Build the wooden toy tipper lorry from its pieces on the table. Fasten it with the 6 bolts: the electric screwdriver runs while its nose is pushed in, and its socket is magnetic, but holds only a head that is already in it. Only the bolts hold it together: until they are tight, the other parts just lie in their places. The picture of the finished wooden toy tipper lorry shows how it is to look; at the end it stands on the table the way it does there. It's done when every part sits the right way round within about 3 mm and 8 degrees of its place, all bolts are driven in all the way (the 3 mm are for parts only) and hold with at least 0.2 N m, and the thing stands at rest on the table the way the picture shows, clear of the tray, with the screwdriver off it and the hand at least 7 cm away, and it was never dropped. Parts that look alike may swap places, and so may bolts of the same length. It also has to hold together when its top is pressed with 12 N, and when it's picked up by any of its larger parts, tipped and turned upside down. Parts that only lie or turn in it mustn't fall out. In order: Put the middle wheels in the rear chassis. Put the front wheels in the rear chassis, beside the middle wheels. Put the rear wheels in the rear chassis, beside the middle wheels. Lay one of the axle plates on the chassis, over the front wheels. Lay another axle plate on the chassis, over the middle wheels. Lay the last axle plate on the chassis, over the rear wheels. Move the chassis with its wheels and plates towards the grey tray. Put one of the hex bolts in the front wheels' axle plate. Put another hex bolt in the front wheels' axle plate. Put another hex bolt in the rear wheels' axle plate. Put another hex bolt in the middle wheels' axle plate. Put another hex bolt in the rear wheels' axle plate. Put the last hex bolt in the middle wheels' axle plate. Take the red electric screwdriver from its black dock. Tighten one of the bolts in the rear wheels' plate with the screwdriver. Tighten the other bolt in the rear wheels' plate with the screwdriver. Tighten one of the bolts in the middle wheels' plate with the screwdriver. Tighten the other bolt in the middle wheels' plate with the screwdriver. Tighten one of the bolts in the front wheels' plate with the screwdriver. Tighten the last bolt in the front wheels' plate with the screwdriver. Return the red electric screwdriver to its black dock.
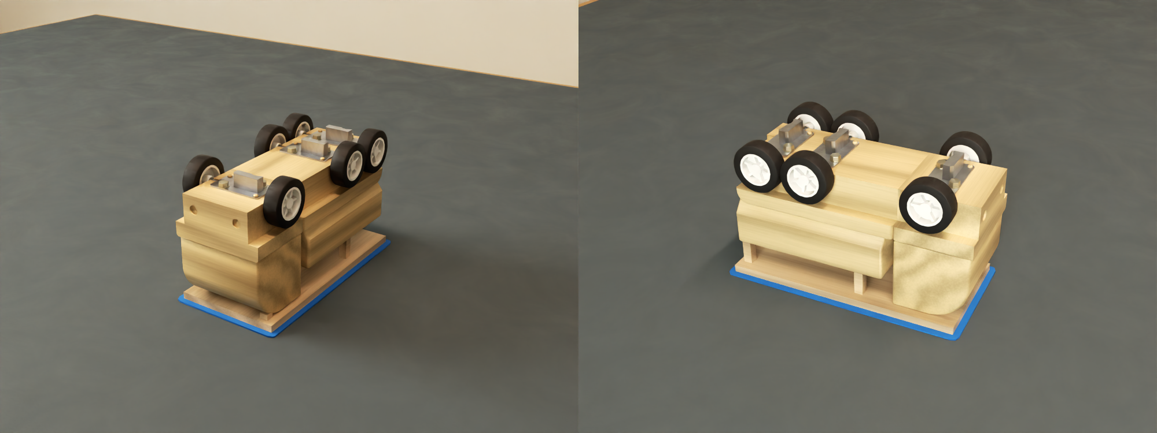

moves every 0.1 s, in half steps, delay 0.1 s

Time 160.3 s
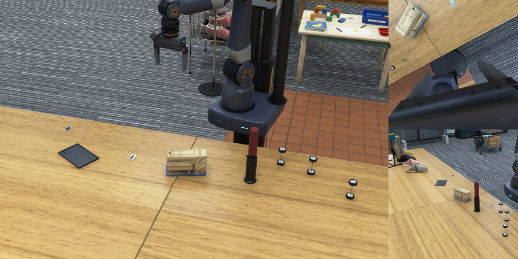C531 R483697696500600501410500544110e552630743

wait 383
R507504496499500498460
R519512488497502495460
R536526475495502489460
R556538461491504482460
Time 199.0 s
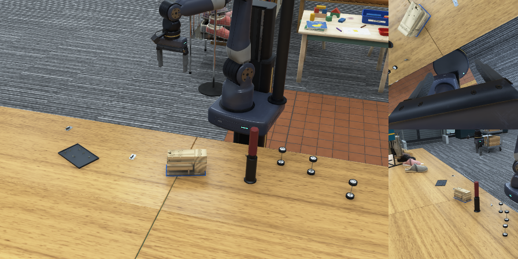C531 R486699694503600499411503545096e552630743

R570548450487506475460
R577554450485508472460
R583556451483508468460
R589554454479508466460
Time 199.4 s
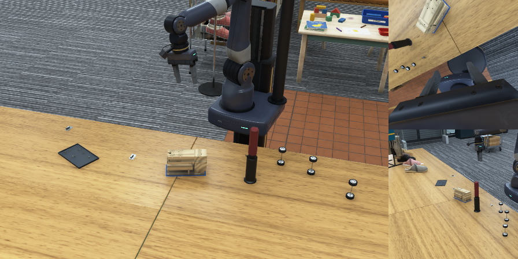C531 R501710684522597489415524547060e551630742

R590552456478510464500
R589550454477510463500
R588550455474510462500
R592550455471510461500
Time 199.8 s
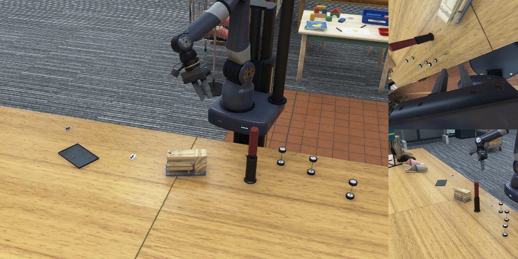C531 R521722673545585472429553547025e549630740

R593548456471510461500
R592546462471510461500
R590546467472510463500
R591548472471510464500
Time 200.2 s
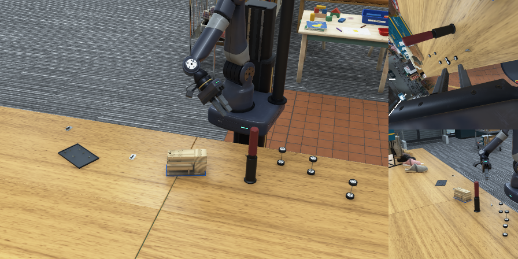C531 R542733664564561453452579537024e542631732

R590550477472510466500
R591550479473510467500
R589550480472510470500
R584548481474510474500
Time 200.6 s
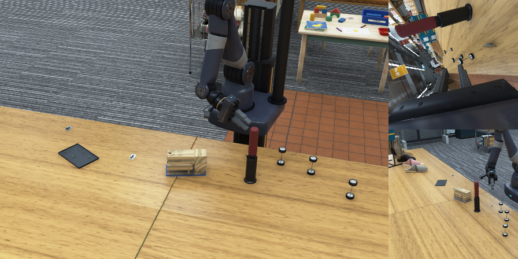C531 R562743659572532438476595522024e529639711

R580550485476508477500
R575556491480506479500
R557554497483506484500
R533546503489504490500
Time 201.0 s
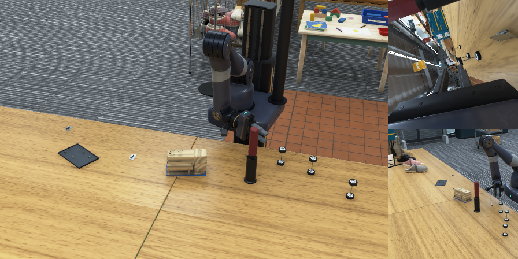C531 R579755656572509431494600507024e527665677

R510528505
hold
hold
hold
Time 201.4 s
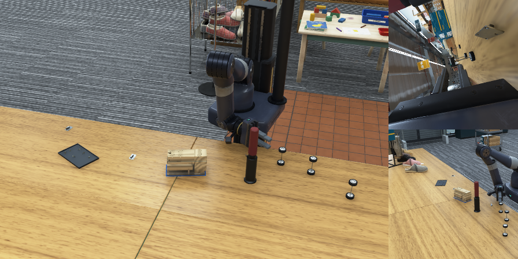C531 R582760656571505430497600504024e529680666

hold
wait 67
R503500498
R515500491
R526500481
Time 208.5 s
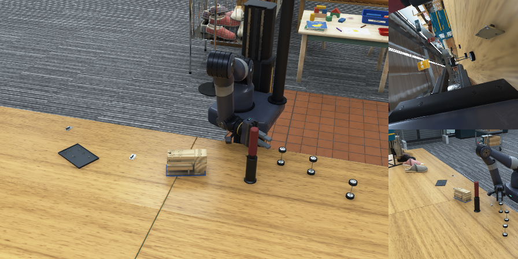C531 R582760656571505430497600504024e530680666

R534500474
R533500470
R528500473
R521498480
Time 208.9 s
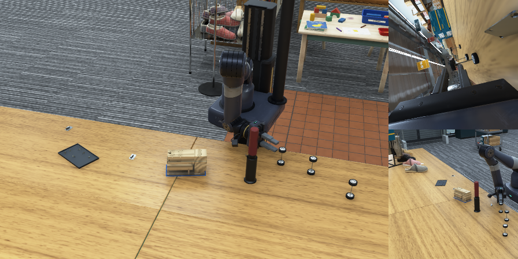C531 R589760651571505430497600504024e542678664

R508498490497502499500
hold
R498498501500500500500
R499498503500500500476
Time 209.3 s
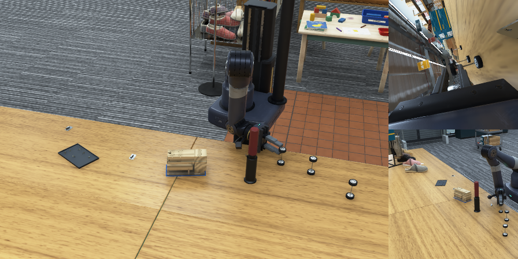C531 R591761648571504429497600503024e547678664

R499498503500500500500
hold
hold
hold
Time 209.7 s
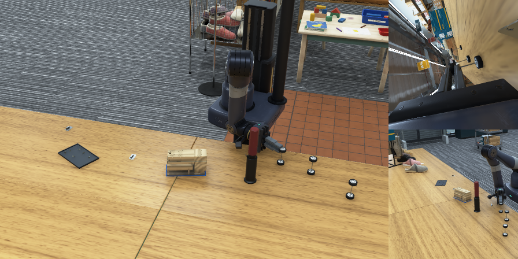C531 R591760648571505430497600503010e547677664

hold
hold
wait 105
R500488500
R500472500503500501500
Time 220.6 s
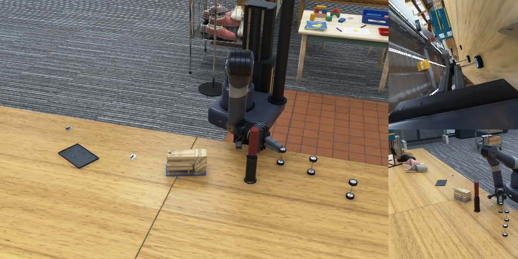C531 R591760648571505430497600503009e547677664

R493450500510502505500
R485432498518504510500
R466424495523506511500
R444426490527508514500
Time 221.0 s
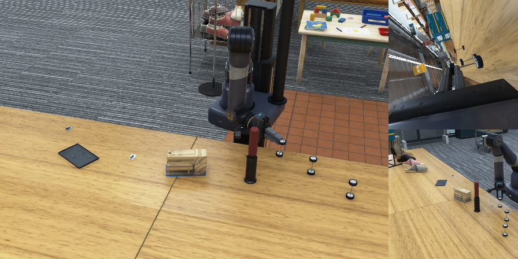C531 R589748647569515429492599513009e548660676

R427440484531508516500
R415454480536508516500
R405468476540510515500
R398480476542512514500
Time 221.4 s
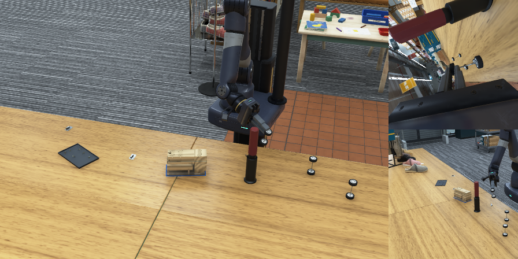C531 R573737643562540433483591538009e545636711

R398490476543512513500
R398500476545512512500
R396504477547512508500
R396508480548512505500
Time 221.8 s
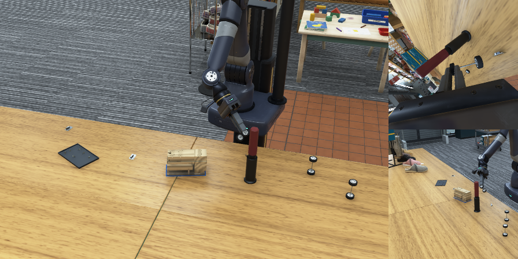C531 R550735638551566445479571567009e544633721

R397508482548510505500
R400504479547510504500
R402504478545510500500
R401508481544510499500
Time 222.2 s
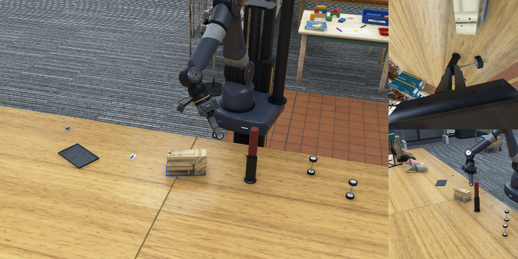C531 R526735633544584468484543589009e536637713

R402512483543510497500
R408510481537508496500
R413516481533506496500
R419526480530506495500
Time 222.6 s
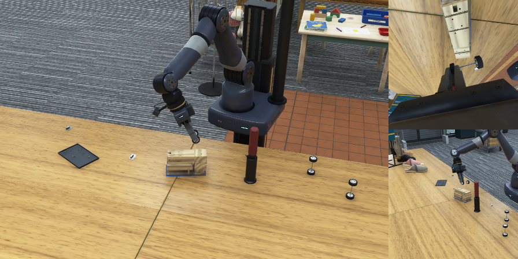C531 R505737628545589491491514599009e524648699

R441532485521506496500
R469534496512504497500
R491524501
hold
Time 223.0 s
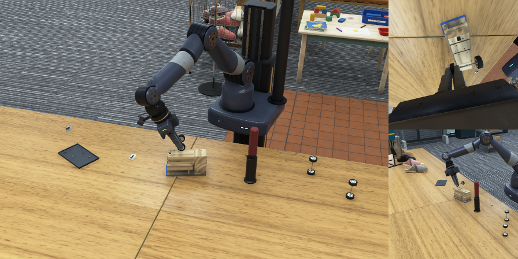C531 R494745626547588502495500600009e513661688

R501500502
hold
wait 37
R501498502501500502500
R501500502501500509500
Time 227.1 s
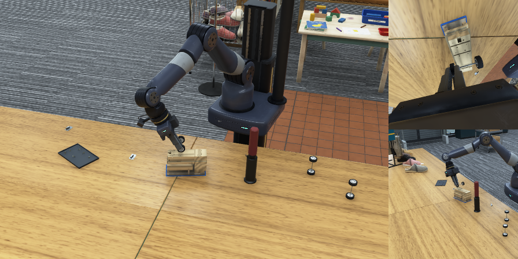C531 R494745626547588502495500600009e513662688

R501500502499500517500
R501504502499500529500
R501506502498500539500
R503506501497500544500
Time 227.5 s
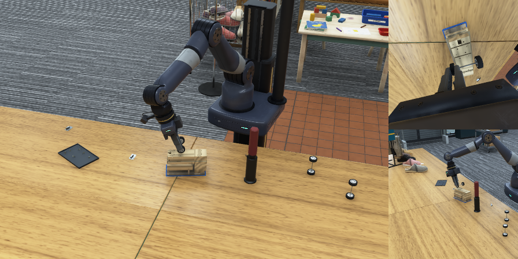C531 R494746626535594502495500600009e517658689

R503506501498500546500
R501506502499500536500
R498502501498500523500
R498500501499500510500
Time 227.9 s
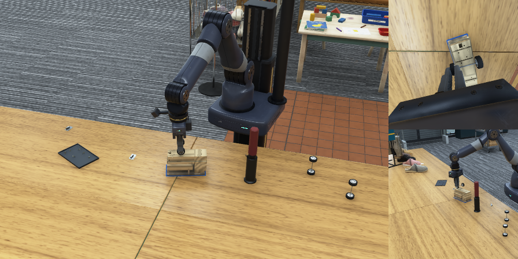C531 R494748625503600500495500600009e527651692

hold
hold
R501498502
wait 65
R499494503500496500500
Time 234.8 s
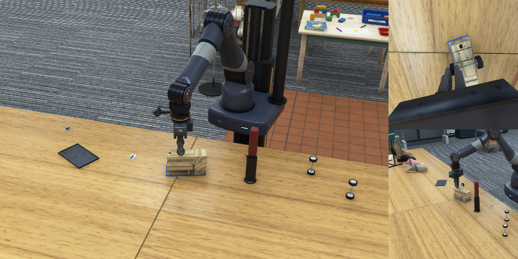C531 R494748625500600500495500600009e528650692

R499486503500490500500
R499482506500478500500
R500486507500464500500
R500488512500448500500
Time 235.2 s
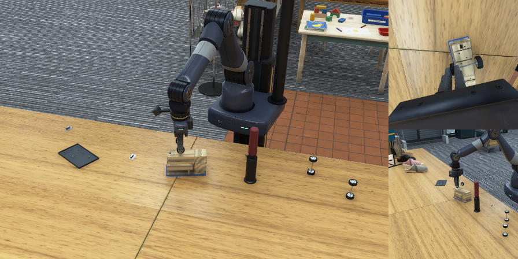C531 R494746626500600501486499599009e528649693

R498490515500434500500
R499492517500426500500
R499494517500424500500
R500494514500422500500
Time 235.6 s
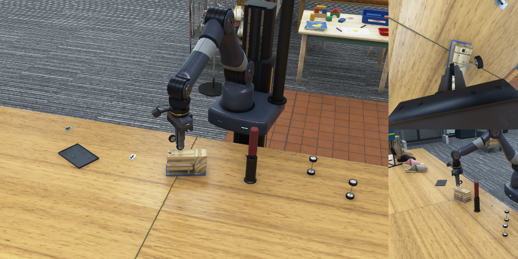C531 R494744628500600501442500582009e529648695

R501494516500420500500
R501496516500422500500
R498494515500424500500
R498494515500422500500
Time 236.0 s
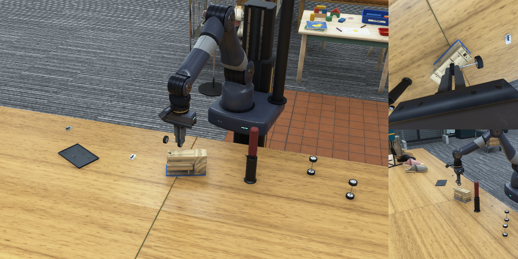C531 R494743631500600501409500541009e529646698

R500496514500420500500
R501496513500422500500
R500496514500422500500
R500498514500422500500
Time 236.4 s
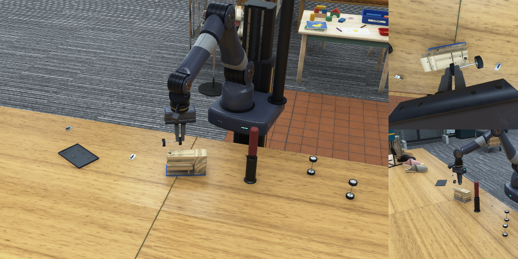C531 R494742634500600501403500475009e530645700

R500498514500422500500
R501500516500422500500
R499502517500422500500
R498504515500424500500
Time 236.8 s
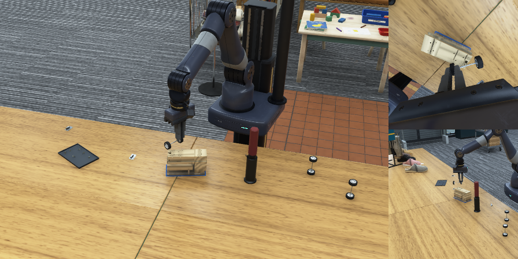C531 R493742637500600501434501425009e530643702

R500508514500424500500
R500510512500430500500
R500510507500442500500
R499512503500462500500
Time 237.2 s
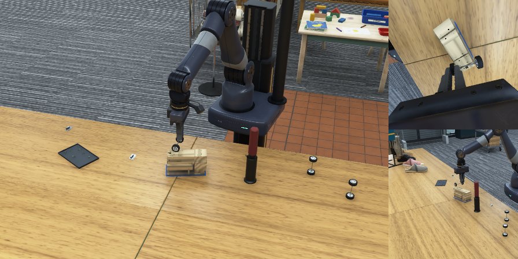C531 R493744640500600501485501401009e530643703

R499516503500478500500
R500514504500490500500
hold
hold
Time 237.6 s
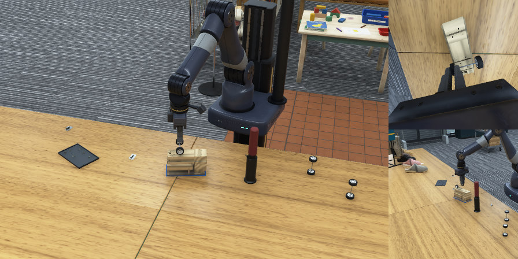C531 R493747641500600502505502400009e529644702

hold
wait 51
R501502502497498499500
R499508503493498500500
R499514506490500499500
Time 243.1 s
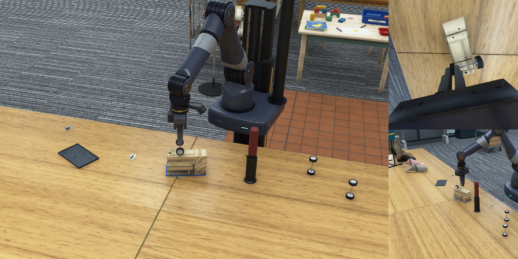C531 R493748641500600500506500400009e529644702

R500518507488500500500
R500518504486500500500
R500516504488500500500
R500514504491502501500
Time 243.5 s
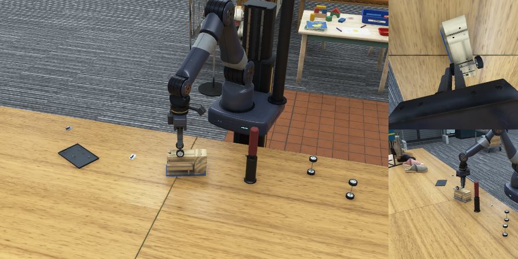C531 R493752642501600491506491401009e529643704

R501510502
R501508502499500498500
R501508502
R500506500
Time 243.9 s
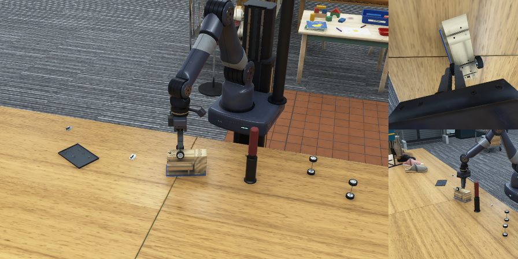C531 R493755642501599488505488401009e528643704

R501502497
R501500494501500502500
R501500497506500501500
R502502499510500501500
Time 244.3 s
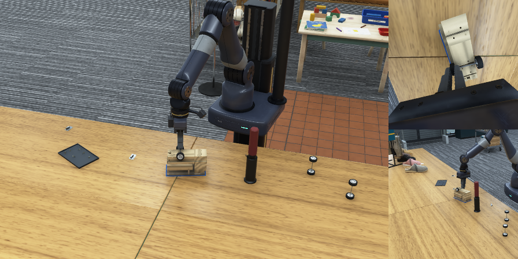C531 R493755641500599489505489401009e528643703

R502504499512500500500
R502506499512500500500
hold
hold
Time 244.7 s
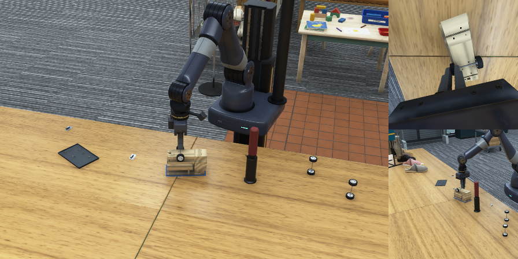C531 R493756641500600499505499400009e528645700

hold
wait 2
R500500500500500500514
R500500500500500500508
hold
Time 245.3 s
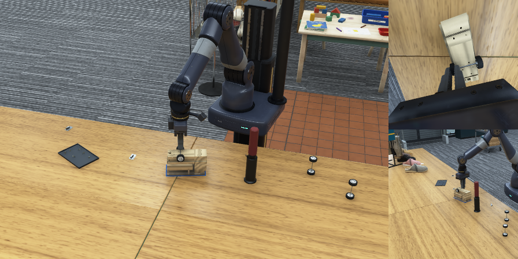C531 R493756641500600499505499400012e528646700

hold
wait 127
R499494503
R498486501
R501474502500498500500
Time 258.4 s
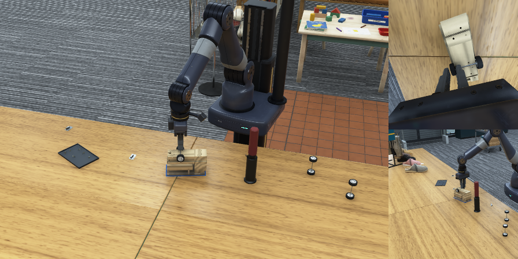C531 R493756641500600499505499400017e528645700

R502464503502496499500
R507440503506488501500
R513414502511478503500
R524404501514470503500
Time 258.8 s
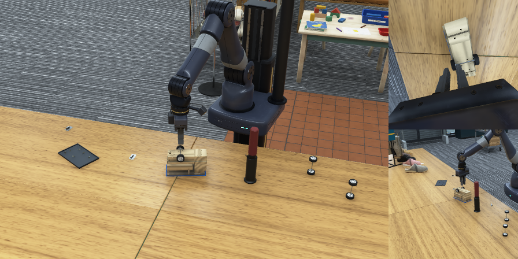C531 R494747641500600501509501400017e530643703

R534408502517466504507
R549418500518462503500
R563426496519460505500
R574436494520458509500
